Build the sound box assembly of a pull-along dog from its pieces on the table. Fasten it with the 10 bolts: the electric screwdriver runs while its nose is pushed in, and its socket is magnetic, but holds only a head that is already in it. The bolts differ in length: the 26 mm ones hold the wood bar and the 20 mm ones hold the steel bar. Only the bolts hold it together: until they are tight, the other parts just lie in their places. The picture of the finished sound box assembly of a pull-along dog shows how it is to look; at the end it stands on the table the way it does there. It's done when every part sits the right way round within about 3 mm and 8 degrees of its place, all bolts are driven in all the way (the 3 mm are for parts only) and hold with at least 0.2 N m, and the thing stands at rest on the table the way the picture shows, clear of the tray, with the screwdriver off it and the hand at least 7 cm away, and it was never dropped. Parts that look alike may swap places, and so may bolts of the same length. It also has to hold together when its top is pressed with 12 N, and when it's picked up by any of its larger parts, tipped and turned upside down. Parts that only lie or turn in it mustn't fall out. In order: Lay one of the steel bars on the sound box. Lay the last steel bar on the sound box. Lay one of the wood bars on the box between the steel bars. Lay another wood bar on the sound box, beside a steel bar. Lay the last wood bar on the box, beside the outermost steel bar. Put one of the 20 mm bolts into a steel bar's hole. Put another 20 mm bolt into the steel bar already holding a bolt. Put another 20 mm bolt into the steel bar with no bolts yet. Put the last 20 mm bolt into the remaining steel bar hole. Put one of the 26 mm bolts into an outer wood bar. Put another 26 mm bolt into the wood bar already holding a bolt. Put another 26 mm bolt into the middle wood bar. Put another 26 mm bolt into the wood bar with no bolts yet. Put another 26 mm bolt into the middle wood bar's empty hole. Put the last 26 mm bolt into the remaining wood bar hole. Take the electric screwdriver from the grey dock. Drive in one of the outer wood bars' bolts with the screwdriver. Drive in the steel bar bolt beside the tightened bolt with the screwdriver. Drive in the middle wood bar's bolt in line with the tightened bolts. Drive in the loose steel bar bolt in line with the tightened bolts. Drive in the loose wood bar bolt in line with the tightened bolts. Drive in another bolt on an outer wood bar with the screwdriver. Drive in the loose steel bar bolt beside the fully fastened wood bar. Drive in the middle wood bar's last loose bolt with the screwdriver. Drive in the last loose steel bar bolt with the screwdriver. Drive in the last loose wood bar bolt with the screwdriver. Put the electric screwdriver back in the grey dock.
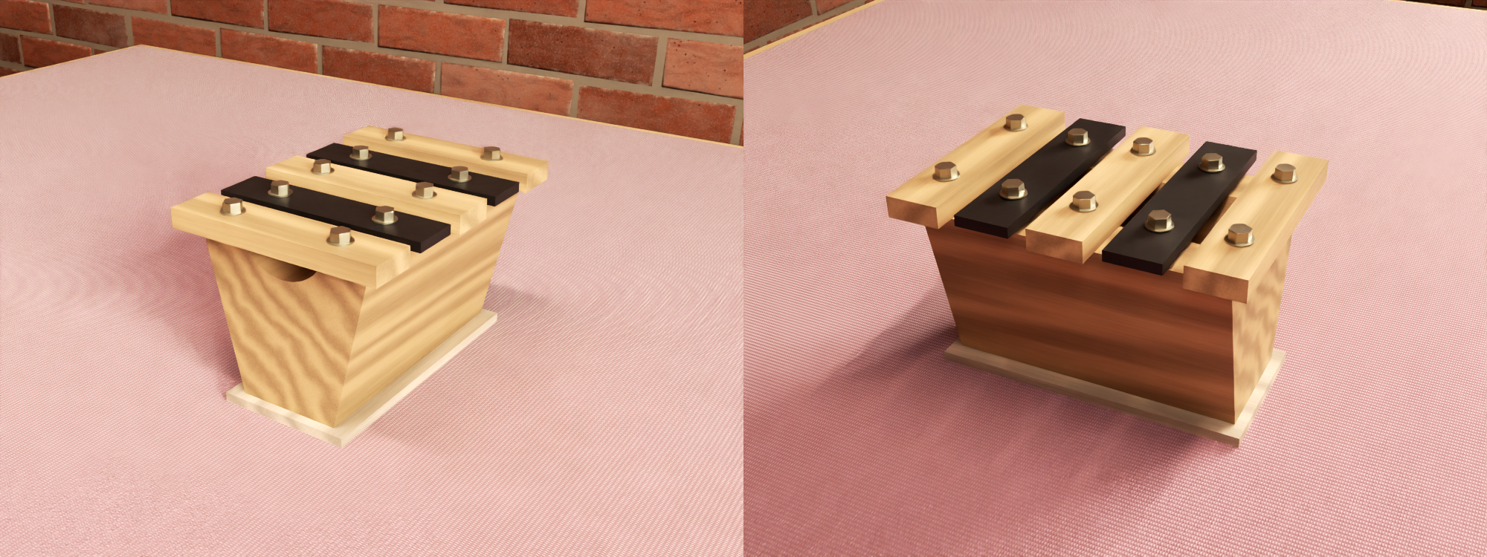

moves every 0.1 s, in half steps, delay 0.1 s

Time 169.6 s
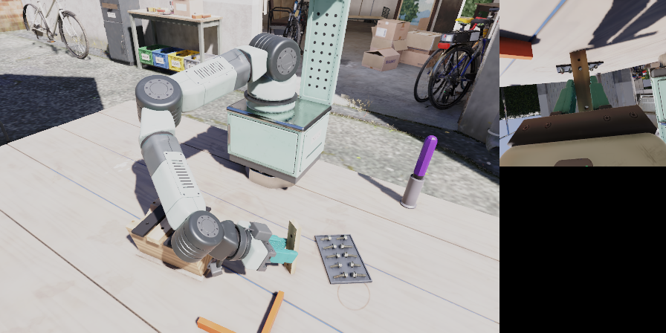C532 R530634378579551534460501592029e455568425

hold
R500500500
hold
hold
hold
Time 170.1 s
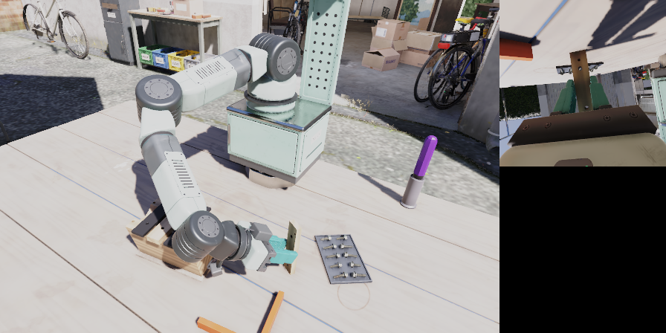C532 R530634378579551534460500592029e455568425

hold
hold
hold
R500500500500500500525
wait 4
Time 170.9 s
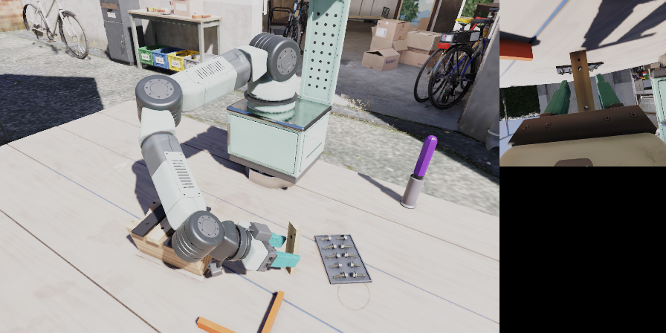C532 R530634378579551534460500592054e455568425

hold
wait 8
R500500500498500504500
R500500500496500508500
R502500500491500520500
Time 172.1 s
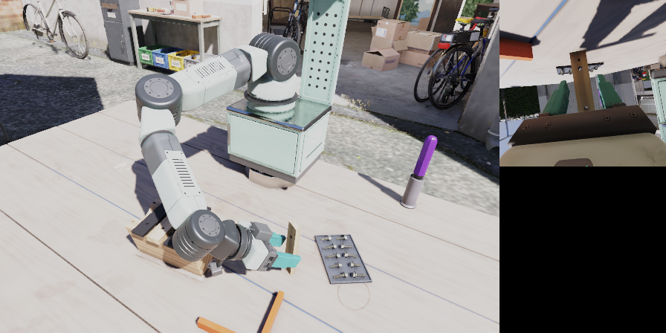C532 R530634378578553534460500592054e455567425

R502500500485500531500
R502498500478500545500
R500498500476500553500
R502496500474500557500
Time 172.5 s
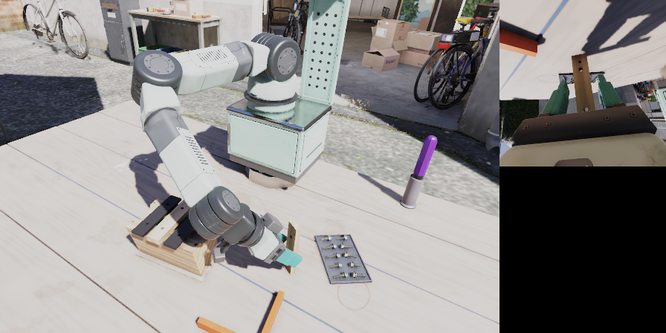C532 R530634378562574527460501591054e455554423

R502498500474500559500
R500498502474500557500
R500498502472500559500
R500498502472500559500e655384468
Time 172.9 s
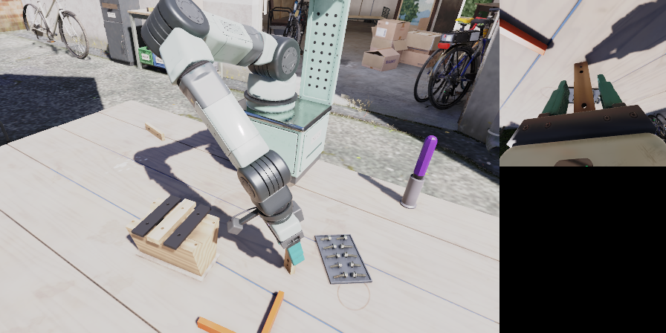C532 R530634378526596511460500592054e470527416

R504496500474500559500
R504496502474500559500
R504498502474500559500
R502500500472500559500e655496488
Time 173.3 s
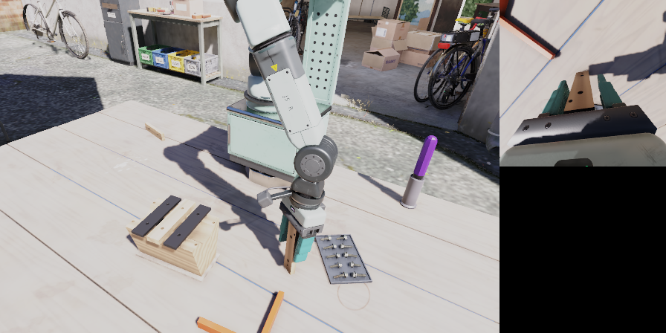C532 R531634379484599493459500591054e504507410

R500500500472500559500
R500500500472502559500
R502500500472502559500
R504502500472500561500
